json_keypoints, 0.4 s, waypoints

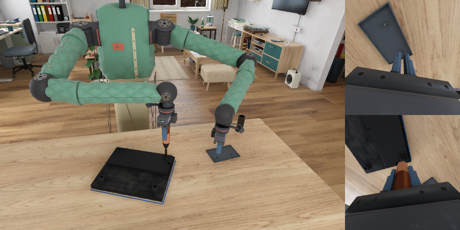R 737 149 177, -1 -1 -100, -90 44 0, 32. L 742 411 56, 0 0 -100, 85 -53 0, 9. Base. Camera 1530 20 758, -84 17 -51, 19 98 1
{"right": {"points": [738.0, 150.4, 297.2, 760.2, 137.9, 177.1, 714.0, 160.6, 177.3]}, "left": {"points": [742.5, 411.2, 175.5, 754.3, 403.5, 55.5, 730.1, 418.8, 55.5]}, "base": [0.0, 0.0, 0.000]}

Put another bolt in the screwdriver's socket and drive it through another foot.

{"right": {"points": [737.5, 149.6, 291.6, 746.2, 144.1, 171.6, 727.8, 153.0, 171.6]}, "left": {"points": [742.3, 412.0, 162.5, 754.5, 404.5, 42.5, 729.1, 419.1, 42.6]}, "base": [0.0, -0.6, 0.000]}
